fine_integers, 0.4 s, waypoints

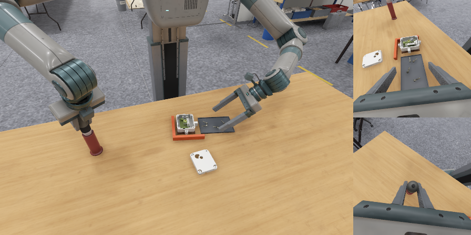R 484 -476 152, -44 -24 -86, -49 87 1, 33. L 510 44 44, -18 -70 -69, -97 25 0, 112. Base. Camera 994 -313 589, -69 23 -69, 32 95 0
48405,-47564,15163,6742,-25368,1732,3252,50955,4442,4442,14899,-19209,6307,11216,0,0,0

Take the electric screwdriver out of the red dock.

48476,-47637,15222,6732,-25387,1804,2252,50849,3954,1918,14909,-19205,6310,11216,8,0,1
